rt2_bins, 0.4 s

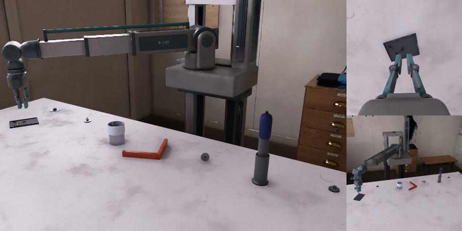R 637 -526 87, -6 -6 -100, -72 69 0, 13. Base. Camera 1390 753 515, -78 -53 -34, -56 83 0

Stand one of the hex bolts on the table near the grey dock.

0 138 119 118 126 129 184 221 128 128 128
